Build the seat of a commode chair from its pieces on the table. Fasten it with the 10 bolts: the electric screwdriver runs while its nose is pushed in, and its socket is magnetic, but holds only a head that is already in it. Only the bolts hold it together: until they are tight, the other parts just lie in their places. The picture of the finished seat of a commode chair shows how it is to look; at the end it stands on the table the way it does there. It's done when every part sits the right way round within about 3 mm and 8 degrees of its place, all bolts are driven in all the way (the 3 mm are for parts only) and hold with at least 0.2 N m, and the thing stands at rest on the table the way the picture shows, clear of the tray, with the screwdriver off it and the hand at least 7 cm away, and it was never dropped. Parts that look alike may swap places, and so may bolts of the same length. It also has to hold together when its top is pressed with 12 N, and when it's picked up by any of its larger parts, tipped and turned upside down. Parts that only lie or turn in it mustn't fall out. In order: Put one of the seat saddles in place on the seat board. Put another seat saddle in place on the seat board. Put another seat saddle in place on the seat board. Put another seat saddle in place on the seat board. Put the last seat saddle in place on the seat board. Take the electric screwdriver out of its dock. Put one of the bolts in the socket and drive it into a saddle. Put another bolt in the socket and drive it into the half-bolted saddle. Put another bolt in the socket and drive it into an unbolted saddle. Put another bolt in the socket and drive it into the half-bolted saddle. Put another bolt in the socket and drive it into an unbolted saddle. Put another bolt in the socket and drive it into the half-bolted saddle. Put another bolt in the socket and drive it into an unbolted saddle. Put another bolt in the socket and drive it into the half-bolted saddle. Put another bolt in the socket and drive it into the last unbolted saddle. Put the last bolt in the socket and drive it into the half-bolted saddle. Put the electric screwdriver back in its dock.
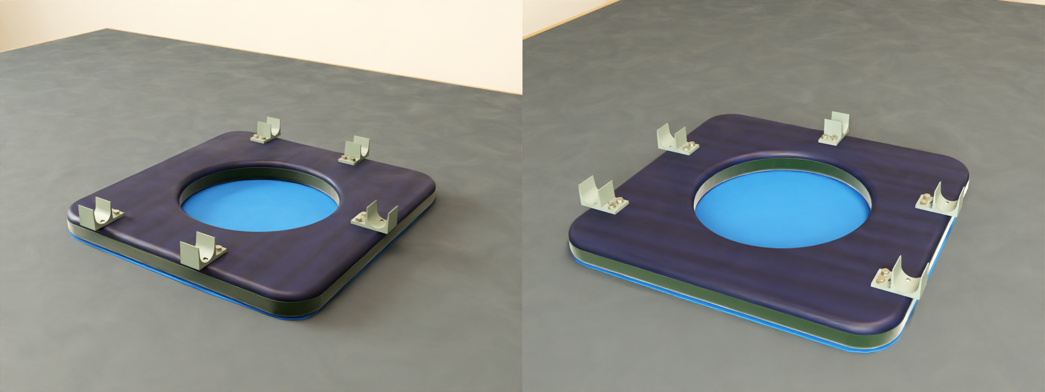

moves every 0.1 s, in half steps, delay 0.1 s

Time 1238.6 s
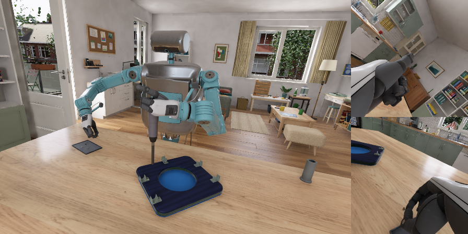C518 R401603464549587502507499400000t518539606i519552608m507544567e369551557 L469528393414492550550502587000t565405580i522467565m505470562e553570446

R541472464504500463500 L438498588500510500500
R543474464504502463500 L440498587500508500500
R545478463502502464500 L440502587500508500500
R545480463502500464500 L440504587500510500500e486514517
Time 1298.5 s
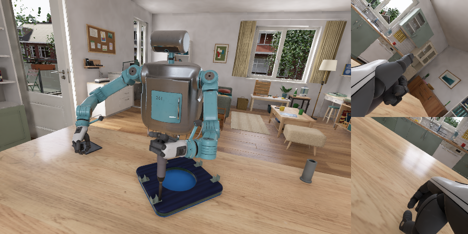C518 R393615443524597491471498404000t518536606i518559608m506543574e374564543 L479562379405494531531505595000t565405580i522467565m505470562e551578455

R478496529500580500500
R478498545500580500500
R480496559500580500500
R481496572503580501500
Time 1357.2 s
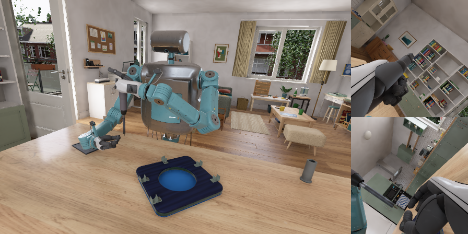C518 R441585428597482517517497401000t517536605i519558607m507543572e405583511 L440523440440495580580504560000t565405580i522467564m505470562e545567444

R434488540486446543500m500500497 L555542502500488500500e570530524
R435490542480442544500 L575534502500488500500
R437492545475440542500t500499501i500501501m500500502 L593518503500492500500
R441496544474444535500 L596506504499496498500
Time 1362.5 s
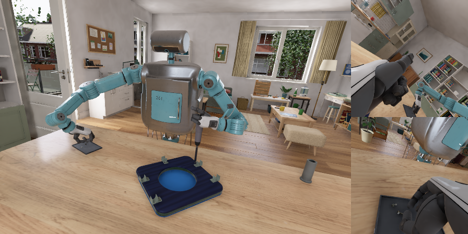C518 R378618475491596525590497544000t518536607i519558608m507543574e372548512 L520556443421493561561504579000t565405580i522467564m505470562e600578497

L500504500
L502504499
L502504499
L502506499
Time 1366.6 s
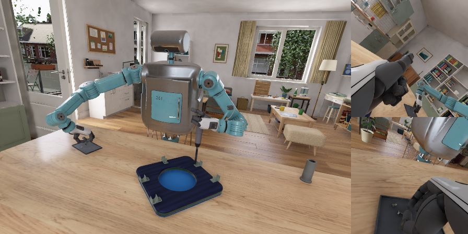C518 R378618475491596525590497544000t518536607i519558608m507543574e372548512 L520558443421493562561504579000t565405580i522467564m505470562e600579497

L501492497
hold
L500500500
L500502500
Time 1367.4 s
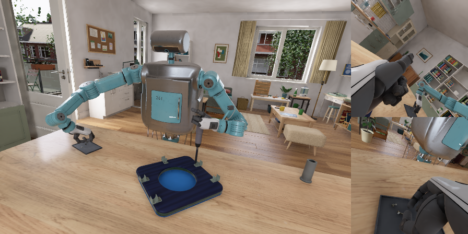C518 R378618475491596525590497544000t518536607i519558608m507543574e372548512 L520558442421493562561504579000t565405580i522467564m505470562e600579497

L500504500
L500504500
L500506500
L498506501
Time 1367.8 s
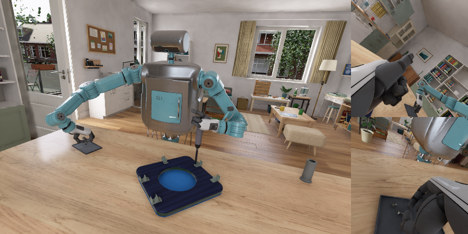C518 R378618475491596525590497544000t518536607i519558608m507543574e372548512 L520559442421493562561504579000t565405580i522467564m505470562e599579497

L500498500
L500498500
hold
hold
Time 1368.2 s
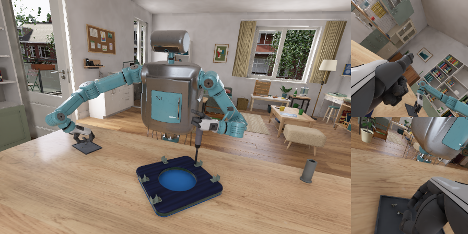C518 R378618475491596525590497544000t518536607i519558608m507543574e372548512 L520559442421493562561504579000t565405580i522467564m505470562e599579497

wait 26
L500504500
L500508500
L500514500
L500514500
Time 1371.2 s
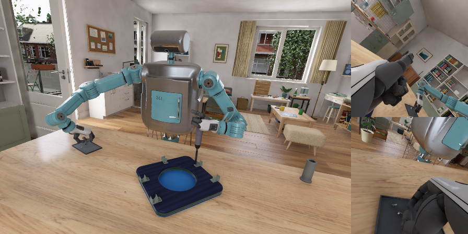C518 R378618475491596525590497544000t518536607i519558608m507543574e372548512 L520560442421494562561504579000t565405580i522467564m505470562e599579497

hold
hold
hold
L502508499
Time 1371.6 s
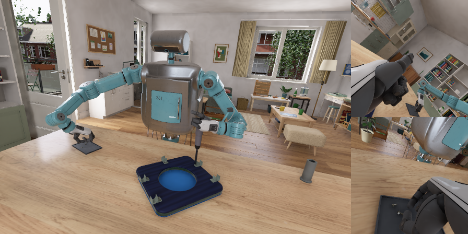C518 R378618475491596525590497544000t518536607i519558608m507543574e372548512 L520560442421494562561504579000t565405580i522467564m505470562e599579497

hold
L500508500
L500508500
hold
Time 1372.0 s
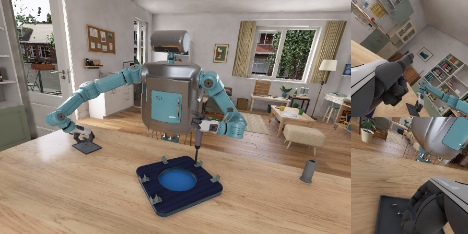C518 R378618475491596525590497544000t518536607i519558608m507543574e372548512 L520561442421495562561504579000t565405580i522467564m505470562e599579497

hold
L500510500
hold
hold
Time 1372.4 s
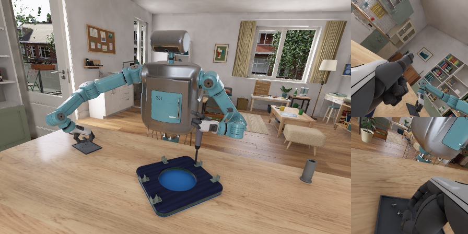C518 R378618475491596525590497544000t518536607i519558608m507543574e372548512 L520561443421495562561504579000t565405580i522467564m505470562e599579497

hold
hold
hold
hold
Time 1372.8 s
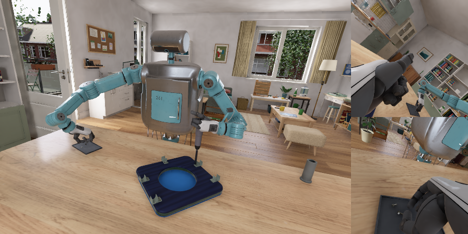C518 R378618475491596525590497544000t518536607i519558608m507543574e372548512 L520561443421495562561504579000t565405580i522467564m505470562e599579497

hold
L502508499
L502510499
hold
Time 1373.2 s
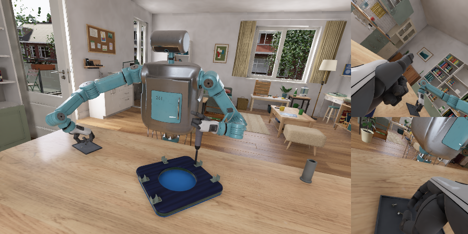C518 R378618475491596525590497544000t518536607i519558608m507543574e372548512 L520561442421495562561504579000t565405580i522467564m505470562e599579497

L499508498
hold
hold
L500510500
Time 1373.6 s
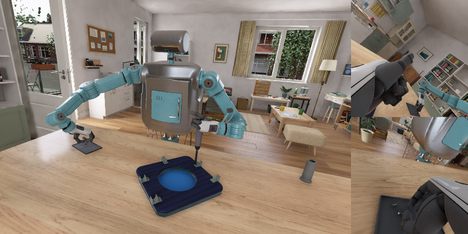C518 R378618475491596525590497544000t518536607i519558608m507543574e372548512 L520561442421495562561504579000t565405580i522467564m505470562e599579497

hold
L502508499
L502508499
hold
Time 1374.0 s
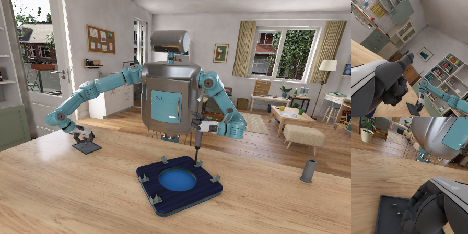C518 R378618475491596525590497544000t518536607i519558608m507543574e372548512 L520561442421495562561504579000t565405580i522467564m505470562e599579497

L500508500
hold
L500510500
hold
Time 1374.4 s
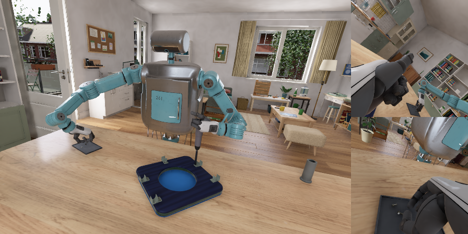C518 R378618475491596525590497544000t518536607i519558608m507543574e372548512 L520562442421495561561504579000t565405580i522467565m505469563e599580498

hold
hold
hold
Le451536513
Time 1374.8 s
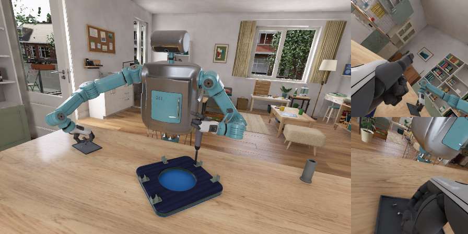C518 R378618475491596525590497544000t518536607i519558608m507543574e372548512 L520562442421495562561504579000t565405580i522467564m505470563e599580497

hold
L499508498
hold
hold
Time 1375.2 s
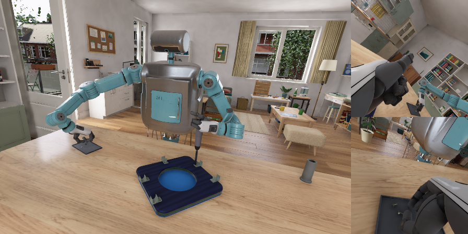C518 R378618475491596525590497544000t518536607i519558608m507543574e372548512 L520562442421495562561504579000t565405580i522467564m505470563e593584498

hold
hold
hold
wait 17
R498504501 L500504500
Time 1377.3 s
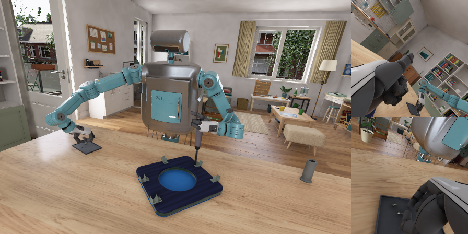C518 R378618475491596525590497544000t518536607i519558608m507543574e372548512 L520562442421495562561504579000t565405580i522467564m505470563e593584498

R497510503500498500500 L500500500
R496516506 L502492499
R496518506500498500500 L502482499
R498518505 L501470497
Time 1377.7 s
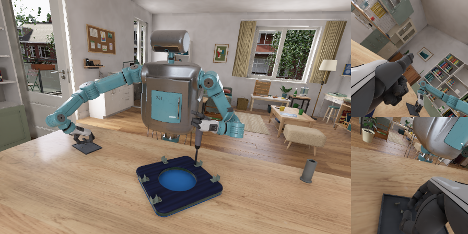C518 R377621476491596525589497545000t518536607i519558608m507543574e373549512 L520559442421493562561503579000t565405580i522467564m505470562e594583498

R501516502 L499458498
R500510500 L498464501
R500506500 L501474502
hold
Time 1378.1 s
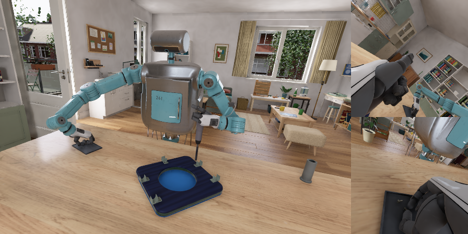C518 R377623476491596525589497545000t518536606i519558608m507543574e374550512 L520552442422493562562504579000t565405580i522467564m505470562e595582496

L500494500
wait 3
Rt499499500
hold
L500500500
R500502500
hold
Rt500499501
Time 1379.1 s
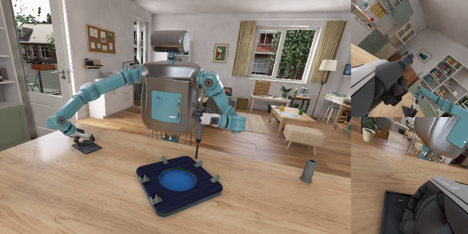C518 R377623476491596525589497545000t518536606i519558608m507543574e374550512 L520552442421493562561504579000t565405580i522467564m505470562e595582496

hold
hold
hold
Rt499499502
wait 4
R500504500
R500506500t499500500i500498500
Rt499503500i500495500
Rt500503500
Ri501495500
Rt500502501
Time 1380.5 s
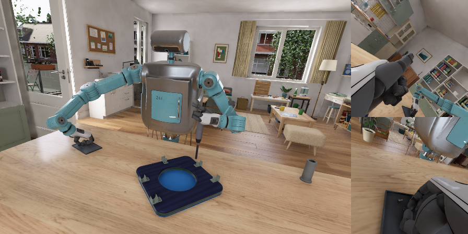C518 R377623476491597525589497545000t518539606i519554608m507543574e374550511 L520552442421493561561504579000t565405580i522467564m505470562e595582496

Rt499502501
Rt500499500i500499499
Rt500501499i500497498m500500498
Rm500500497
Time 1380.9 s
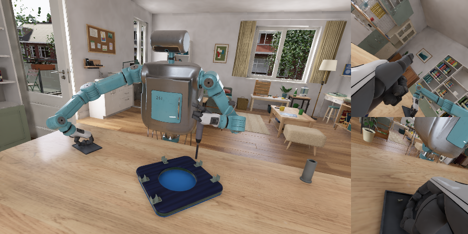C518 R377623476491597525589497545000t518539606i519552608m507543574e374550511 L520552442421493562561504579000t565405580i522467564m505470562e595582496

Rt500502499i501497498m500500497
Rm500500497
Rm500500497
Ri500497499m500500497
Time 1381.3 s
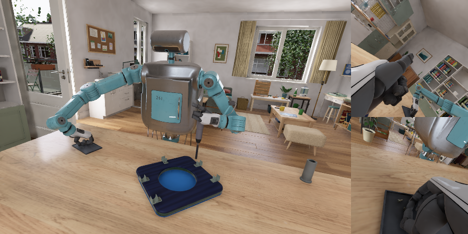C518 R377623476491597525589497545000t518539605i520552607m507543570e374550511 L520552442421493561561504579000t565405580i522467564m505470562e595582496

R500502500m500500497
R500500500m500500497
R498500501m500500497
Rt500503499m500501498
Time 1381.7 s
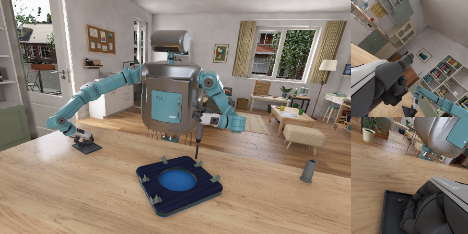C518 R377623476491596525589497545000t518539605i519552608m507543566e374550511 L520552442421493562561504579000t565405580i522467564m505470562e595582496

hold
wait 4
Rm500500499
R501498502
R501492502t500502499i500498499m499500500
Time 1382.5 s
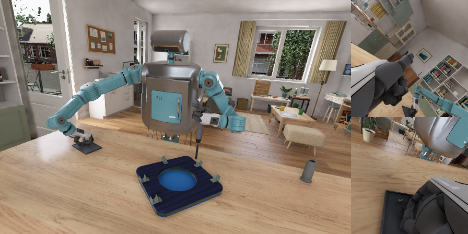C518 R377623476491596525589497545000t518539606i519552608m507544564e374550512 L520552442421493562561504579000t565405580i522467564m505470562e595582496

R500486500m500500501
R500480500m500500502
R502480499
R500484500
